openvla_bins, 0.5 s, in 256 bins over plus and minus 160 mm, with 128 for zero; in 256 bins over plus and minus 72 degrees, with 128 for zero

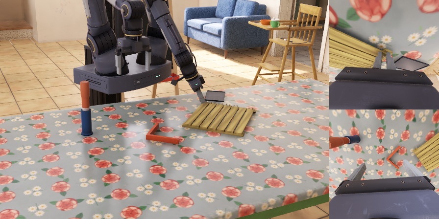R -118 -154 1586, -2 93 36, 87 -16 47, 110. L 178 -47 1973, 41 82 39, -16 -36 92, 12. Base. Camera 1446, 2 -93 -36

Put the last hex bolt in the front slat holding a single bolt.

128 128 128 128 128 128 255 126 121 126 128 128 128 28 128 128 128
